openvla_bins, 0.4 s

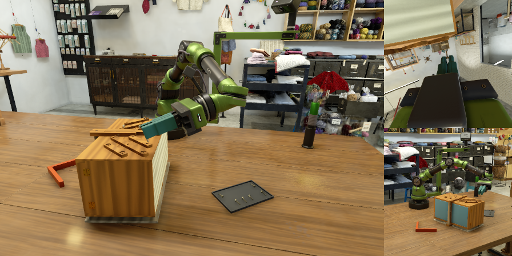R -97 5 512, -91 38 -20, 31 29 -90, 6. Camera 400, 1 -95 -33

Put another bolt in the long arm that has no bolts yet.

121 139 129 133 120 138 1
